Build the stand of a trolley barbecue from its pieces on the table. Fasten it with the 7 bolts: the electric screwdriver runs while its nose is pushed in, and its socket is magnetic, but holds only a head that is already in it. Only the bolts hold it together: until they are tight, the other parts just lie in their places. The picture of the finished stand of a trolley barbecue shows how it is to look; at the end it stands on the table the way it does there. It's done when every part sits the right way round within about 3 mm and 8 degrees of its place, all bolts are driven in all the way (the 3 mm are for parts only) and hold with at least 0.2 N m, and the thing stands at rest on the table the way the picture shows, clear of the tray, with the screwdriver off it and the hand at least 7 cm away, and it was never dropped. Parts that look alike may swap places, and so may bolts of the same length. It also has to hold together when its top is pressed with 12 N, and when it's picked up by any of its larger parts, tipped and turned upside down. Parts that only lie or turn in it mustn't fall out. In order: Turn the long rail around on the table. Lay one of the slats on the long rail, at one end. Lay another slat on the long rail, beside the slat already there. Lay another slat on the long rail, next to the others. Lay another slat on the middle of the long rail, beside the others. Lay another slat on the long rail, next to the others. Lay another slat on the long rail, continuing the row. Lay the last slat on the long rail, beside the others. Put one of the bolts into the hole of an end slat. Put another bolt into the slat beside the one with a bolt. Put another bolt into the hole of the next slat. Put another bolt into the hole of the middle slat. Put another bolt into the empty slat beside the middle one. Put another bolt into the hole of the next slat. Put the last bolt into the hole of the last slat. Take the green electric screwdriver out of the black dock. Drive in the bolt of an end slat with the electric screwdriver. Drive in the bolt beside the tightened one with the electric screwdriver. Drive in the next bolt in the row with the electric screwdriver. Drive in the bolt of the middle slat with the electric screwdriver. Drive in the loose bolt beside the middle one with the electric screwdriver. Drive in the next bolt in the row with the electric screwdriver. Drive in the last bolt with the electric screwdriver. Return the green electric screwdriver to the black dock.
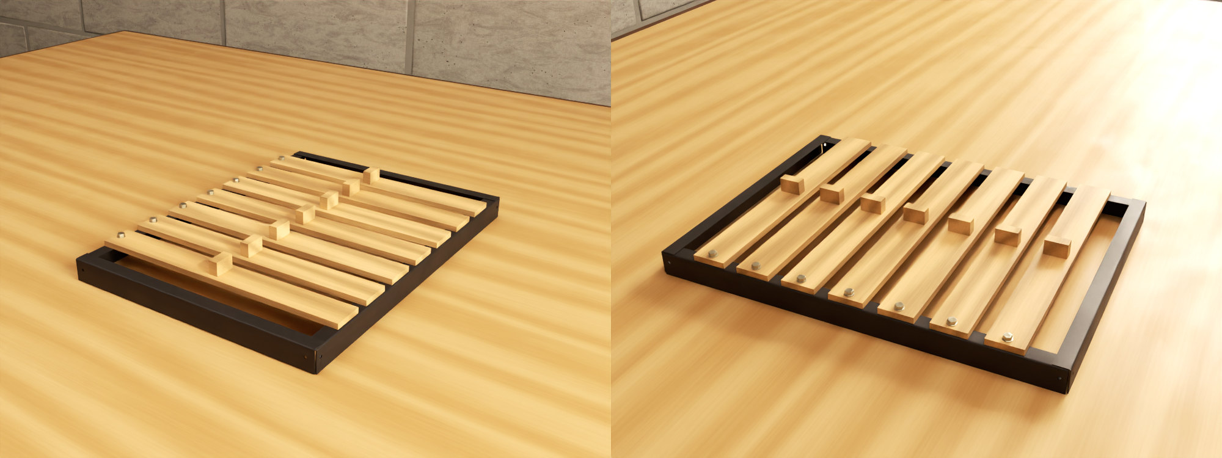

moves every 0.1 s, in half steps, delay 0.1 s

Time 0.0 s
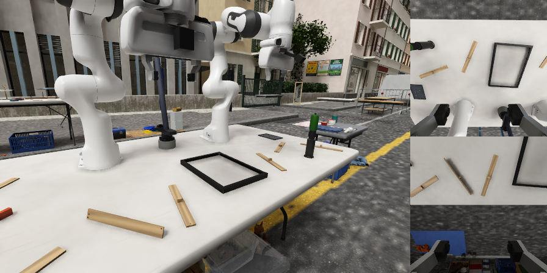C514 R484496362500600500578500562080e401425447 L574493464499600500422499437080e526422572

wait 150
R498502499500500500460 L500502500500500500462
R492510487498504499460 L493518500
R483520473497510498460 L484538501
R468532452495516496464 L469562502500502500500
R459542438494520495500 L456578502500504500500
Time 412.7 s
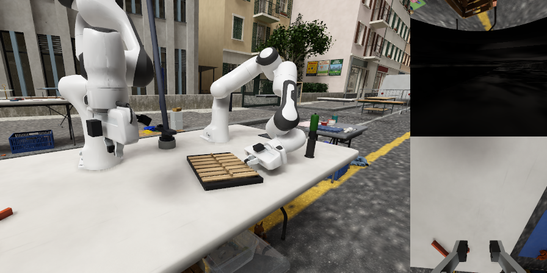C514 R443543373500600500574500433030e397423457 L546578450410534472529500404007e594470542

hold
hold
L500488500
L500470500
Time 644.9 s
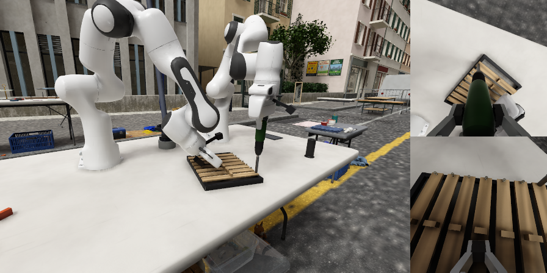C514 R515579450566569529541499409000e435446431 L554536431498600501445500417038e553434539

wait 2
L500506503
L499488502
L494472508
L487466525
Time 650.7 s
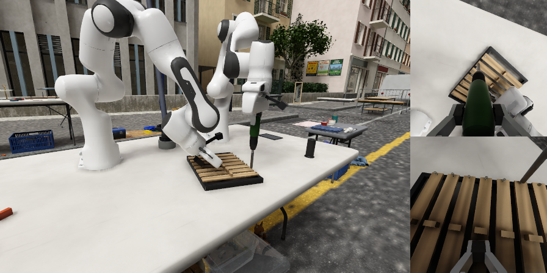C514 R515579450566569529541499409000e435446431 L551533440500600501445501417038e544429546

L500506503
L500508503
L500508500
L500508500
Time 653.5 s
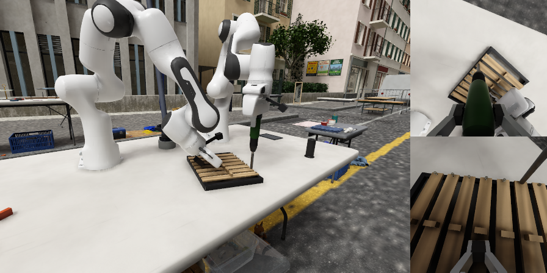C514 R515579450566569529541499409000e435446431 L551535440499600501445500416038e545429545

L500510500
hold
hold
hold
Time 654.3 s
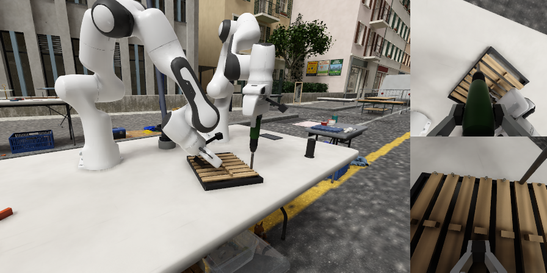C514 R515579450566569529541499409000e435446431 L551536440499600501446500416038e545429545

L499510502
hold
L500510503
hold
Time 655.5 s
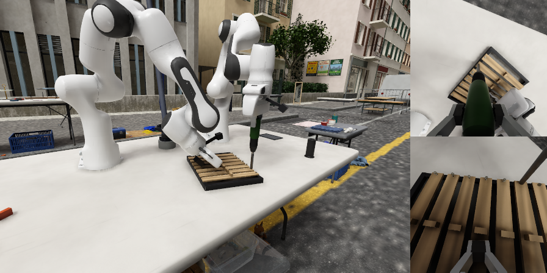C514 R515579450566569529541499409000e435446431 L551536440499600501445500416038e545429545

hold
hold
hold
hold
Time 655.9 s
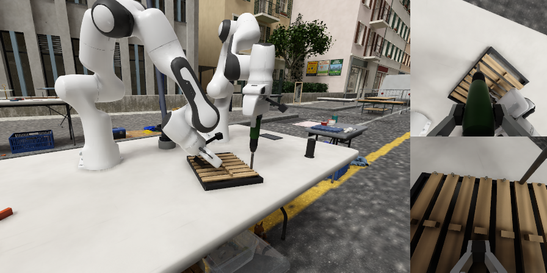C514 R515579450566569529541499409000e435446431 L551536440499600501445500416038e545429545

hold
hold
hold
hold
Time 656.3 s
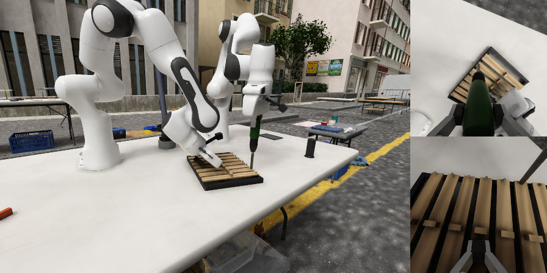C514 R515579450566569529541499409000e435446431 L551536440499600501445500417038e545429545

hold
hold
hold
L499508502
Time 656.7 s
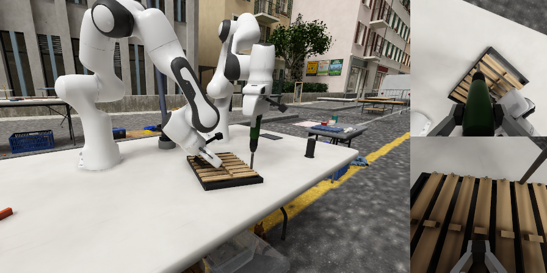C514 R515579450566569529541499409000e435446431 L551536440499600501445500417038e545429545

L499494502
L498478503
L491470518
L484468535
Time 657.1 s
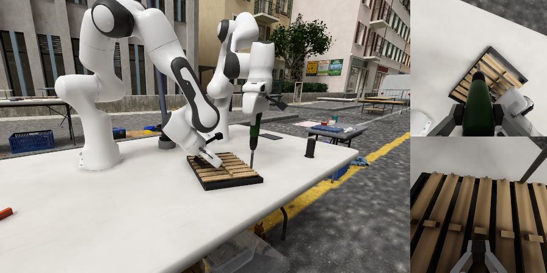C514 R515579450566569529541499409000e435446431 L550532442499600501445500417038e541428548

L485480541
L488494536
L495502524
hold
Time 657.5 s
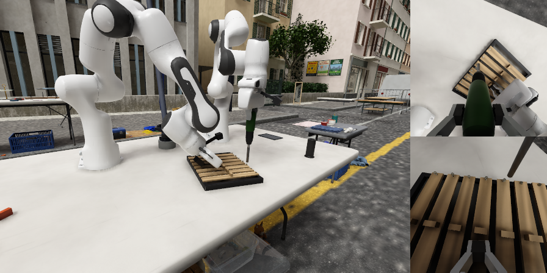C514 R515579450566569529541499409000e435446431 L548530449499600500445500417038e531425553

hold
hold
hold
hold
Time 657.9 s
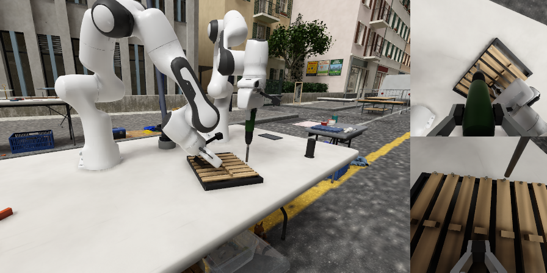C514 R515579450566569529541499409000e435446431 L548530449499600501445500417038e531425553

hold
hold
hold
hold
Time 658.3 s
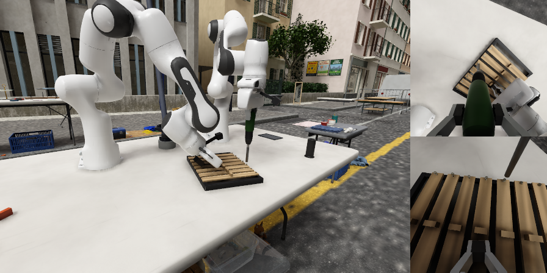C514 R515579450566569529541499409000e435446431 L548530449499600500445500417038e531425553

hold
hold
hold
hold
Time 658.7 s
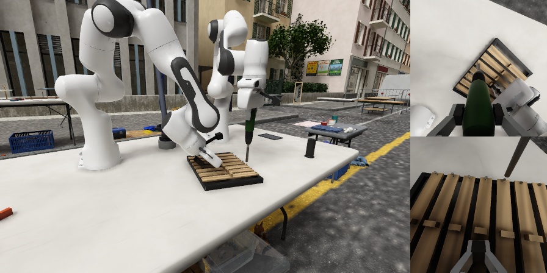C514 R515579450566569529541499409000e435446431 L548530449499600500445500417038e531425553

hold
hold
hold
hold
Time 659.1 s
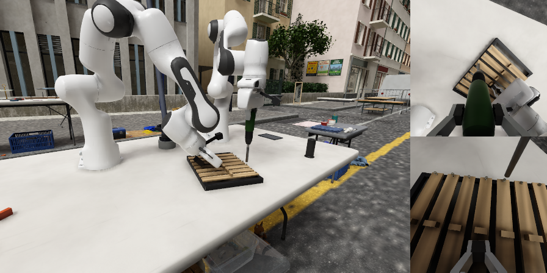C514 R515579450566569529541499409000e435446431 L548530449499600500445500417038e531425553

hold
hold
hold
hold
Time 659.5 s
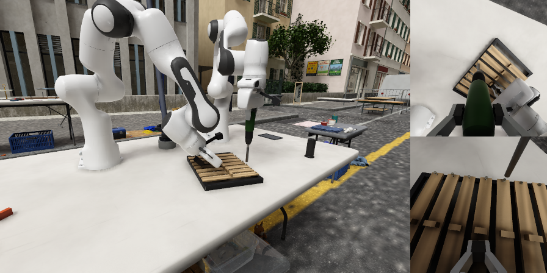C514 R515579450566569529541499409000e435446431 L548530449499600500445500417038e531425553

hold
hold
hold
hold
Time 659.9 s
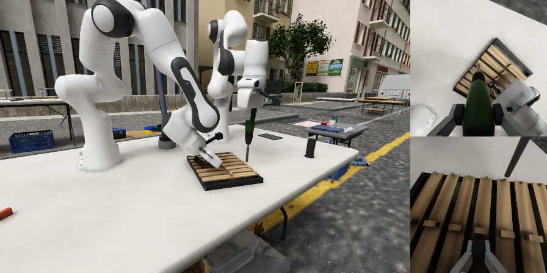C514 R515579450566569529541499409000e435446431 L548530449499600500445500417038e531425553

hold
hold
hold
hold
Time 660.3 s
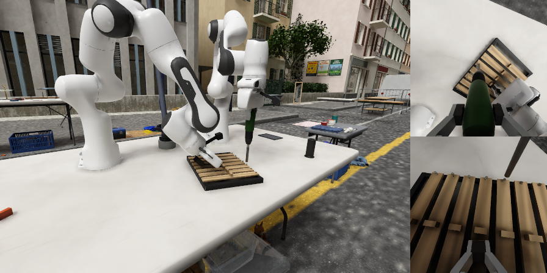C514 R515579450566569529541499409000e435446431 L548530449499600500445500417038e531425553

hold
hold
hold
hold
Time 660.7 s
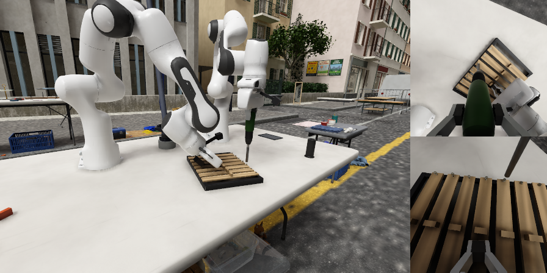C514 R515579450566569529541499409000e435446431 L548530449499600500445500417038e531425553

hold
hold
hold
hold
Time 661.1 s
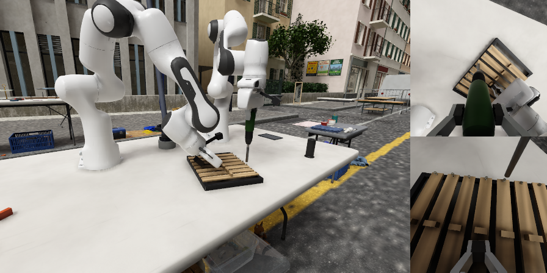C514 R515579450566569529541499409000e435446431 L548530449499600500445500417038e531425553

hold
hold
L500500500
L500506500
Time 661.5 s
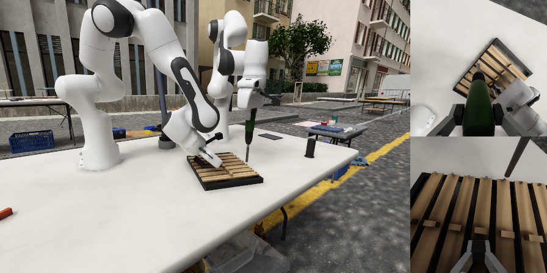C514 R515579450566569529541499409000e435446431 L548530449499600500445500417038e531425553

L500512500
L500510500
L500506500
L502504501
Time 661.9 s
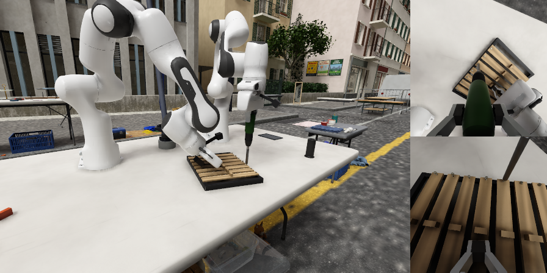C514 R515579450566569529541499409000e435446431 L548533449499600501445500417038e533425553

hold
L503502502
L502502501
L502504501
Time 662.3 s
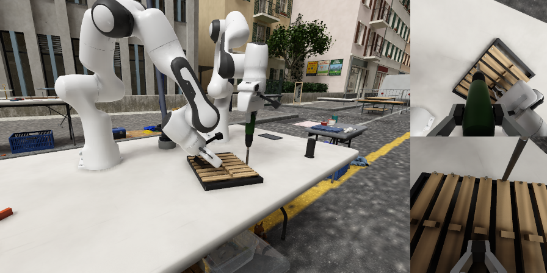C514 R515579450566569529541499409000e435446431 L548533449499600501445500417038e533425552

L502506501
L500510500
L499510502
L499510502
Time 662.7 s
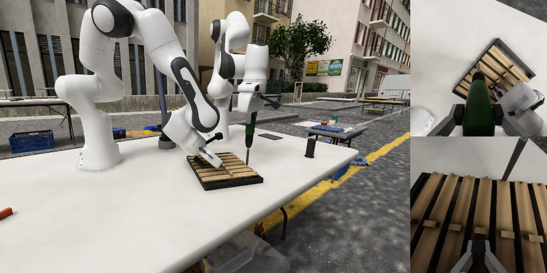C514 R515579450566569529541499409000e435446431 L548534449499600501445500417038e534425552

hold
hold
hold
hold
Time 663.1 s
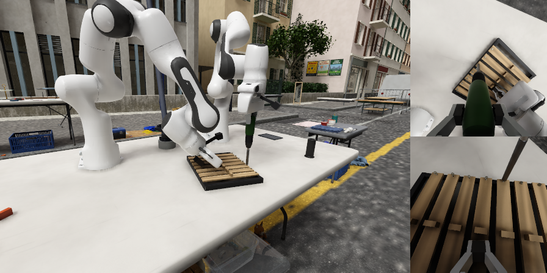C514 R515579450566569529541499409000e435446431 L548534449499600501445500417038e534425552

hold
hold
hold
hold
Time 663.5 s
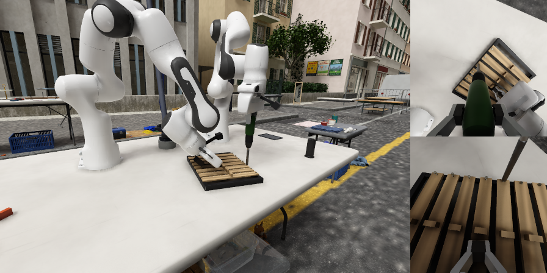C514 R515579450566569529541499409000e435446431 L548534449499600501445500417038e534425552

L499508502
L499510502
L500510500
hold
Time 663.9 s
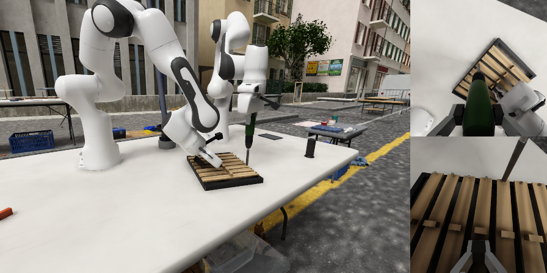C514 R515579450566569529541499409000e435446431 L548535449499600501445500416038e535425552

hold
hold
hold
hold
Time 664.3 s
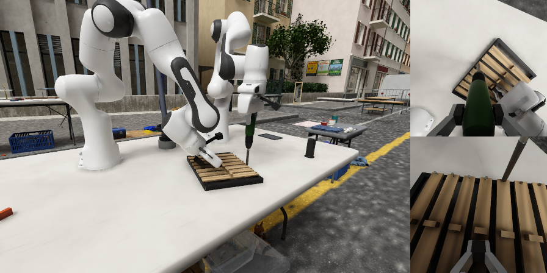C514 R515579450566569529541499409000e435446431 L548535449499600501445500416038e535426551

L502508501
hold
hold
L499508502
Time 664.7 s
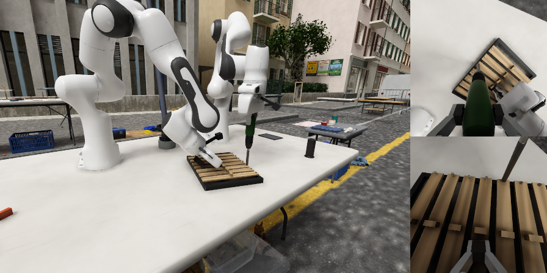C514 R515579450566569529541499409000e435446431 L549535449499600501445500416038e535426551

hold
hold
hold
L502508501
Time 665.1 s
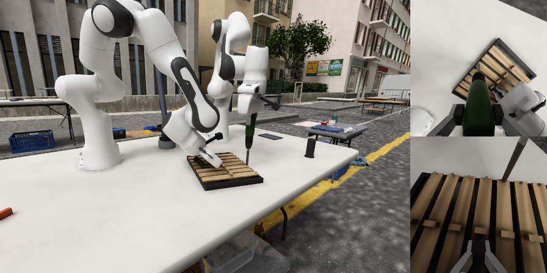C514 R515579450566569529541499409000e435446431 L548535449499600501445500416038e535426551

L499508502
L499508502
L499508502
hold
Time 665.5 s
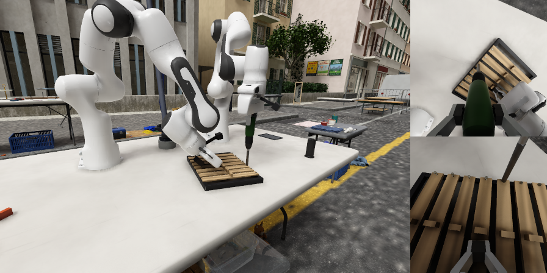C514 R515579450566569529541499409000e435446431 L548535449499600501445500416038e535426551

hold
L500508500
hold
L499510502
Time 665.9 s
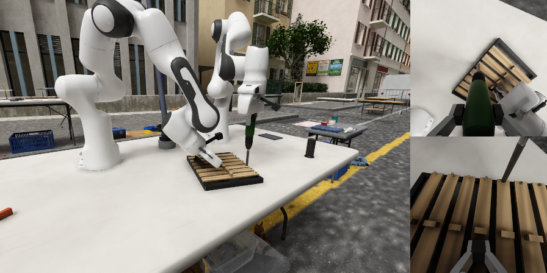C514 R515579450566569529541499409000e435446431 L548536449499600501446500416038e536426551

hold
hold
hold
hold
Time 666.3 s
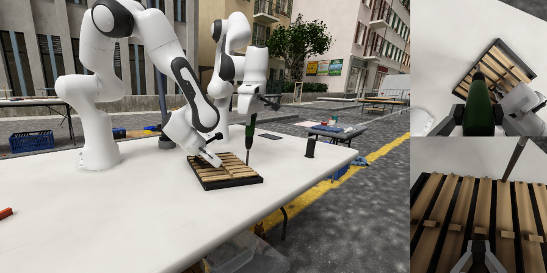C514 R515579450566569529541499409000e435446431 L548536449499600501445500416038e535426551

hold
hold
hold
hold
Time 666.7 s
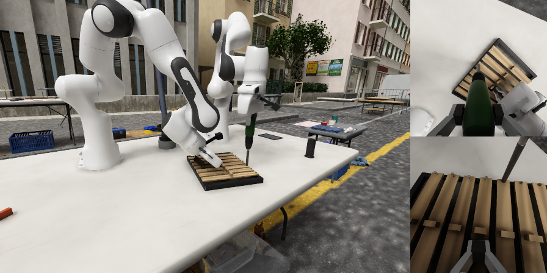C514 R515579450566569529541499409000e435446431 L548536449499600501445500416038e535426551

hold
hold
hold
hold
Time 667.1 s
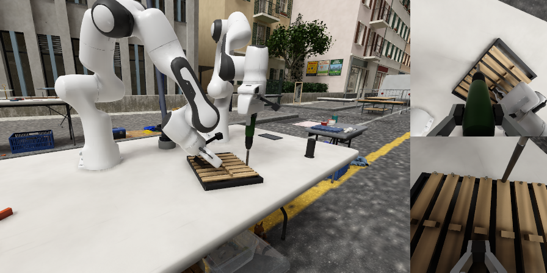C514 R515579450566569529541499409000e435446431 L548536449499600501445500416038e535426551

hold
hold
hold
hold
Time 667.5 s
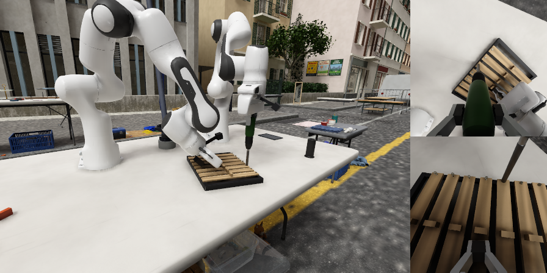C514 R515579450566569529541499409000e435446431 L548536449499600501445500416038e535426551

hold
hold
hold
hold
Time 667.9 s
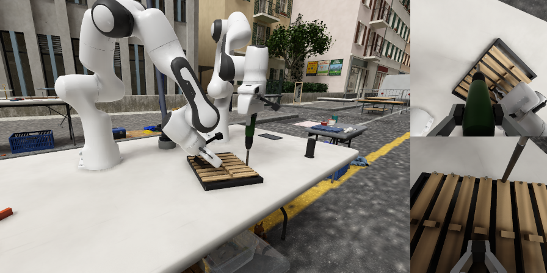C514 R515579450566569529541499409000e435446431 L548536449499600501445500416038e535426551

hold
hold
hold
hold
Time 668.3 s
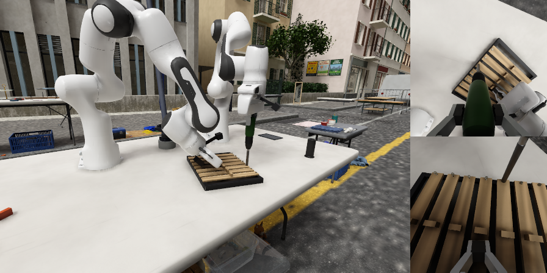C514 R515579450566569529541499409000e435446431 L548536449499600501445500416038e535426551

hold
hold
hold
hold
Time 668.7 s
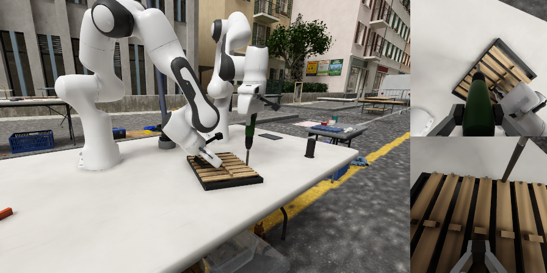C514 R515579450566569529541499409000e435446431 L548536449499600501445500416038e535426551

hold
hold
hold
hold
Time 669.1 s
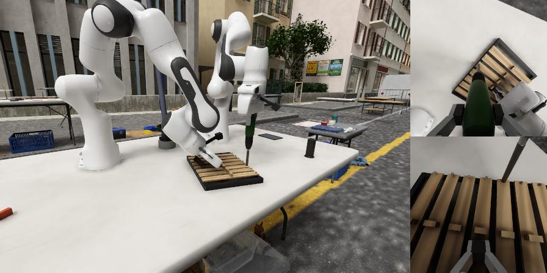C514 R515579450566569529541499409000e435446431 L548536449499600501445500416038e535426551

hold
hold
hold
hold
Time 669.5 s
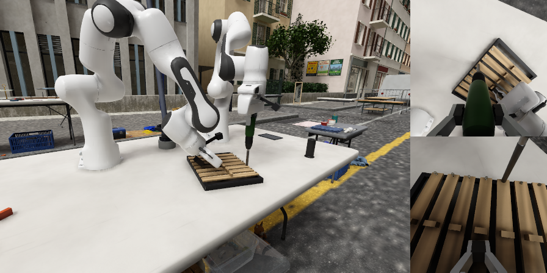C514 R515579450566569529541499409000e435446431 L548536449499600501445500416038e535426551

hold
hold
hold
hold
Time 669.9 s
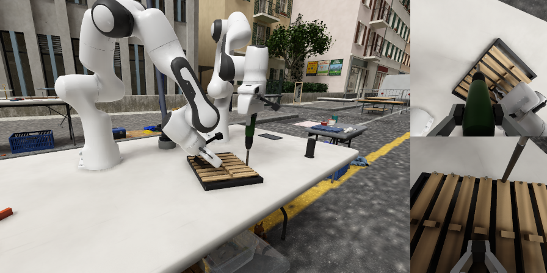C514 R515579450566569529541499409000e435446431 L548536449499600501445500416038e535426551

hold
hold
hold
hold
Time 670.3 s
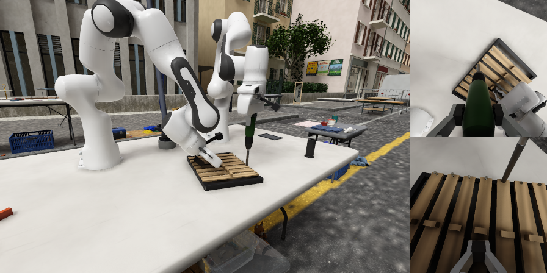C514 R515579450566569529541499409000e435446431 L548536449499600501445500416038e535426551

hold
hold
hold
hold
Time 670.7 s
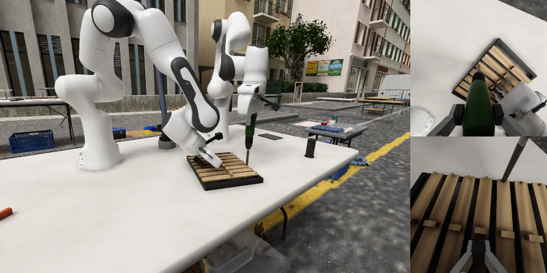C514 R515579450566569529541499409000e435446431 L548536449499600501445500416038e535426551

hold
hold
hold
hold
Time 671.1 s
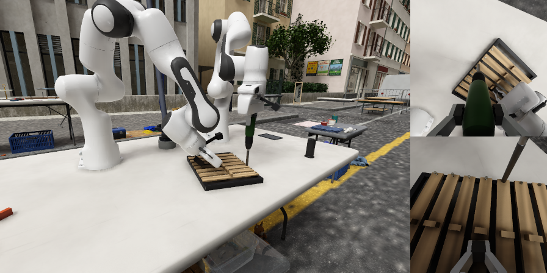C514 R515579450566569529541499409000e435446431 L548536449499600501445500416038e535426551

hold
hold
hold
hold
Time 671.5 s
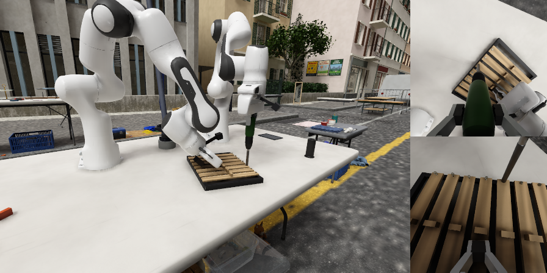C514 R515579450566569529541499409000e435446431 L548536449499600501445500416038e535426551

hold
hold
hold
hold
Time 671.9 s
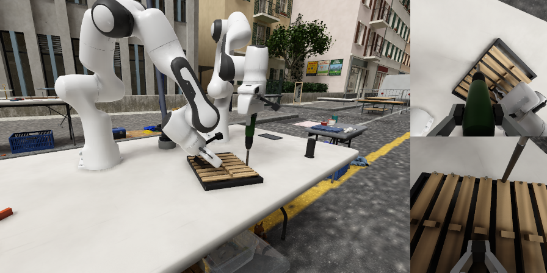C514 R515579450566569529541499409000e435446431 L548536449499600501445500416038e535426551

hold
hold
hold
hold
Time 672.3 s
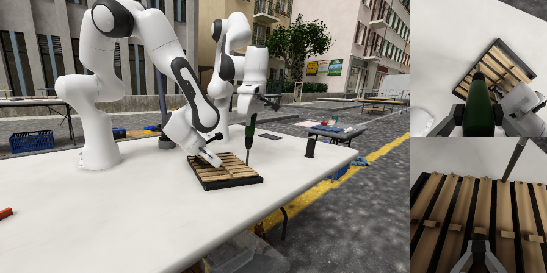C514 R515579450566569529541499409000e435446431 L548536449499600501445500416038e535426551

hold
hold
hold
hold
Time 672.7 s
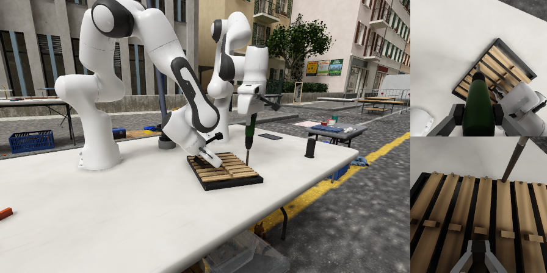C514 R515579450566569529541499409000e435446431 L548536449499600501445500416038e535426551

hold
hold
hold
L499508502
